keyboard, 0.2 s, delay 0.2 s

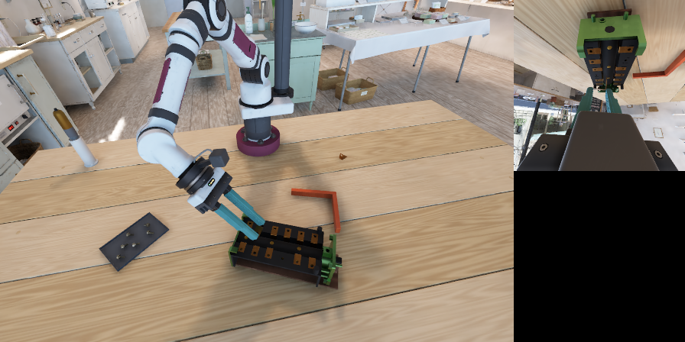R -21 394 276, 67 69 -25, 39 -5 92, 24. Camera 539, -3 66 75, 100 4 0

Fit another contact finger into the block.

> d10 f14 s4 k2 q2 l3 x6
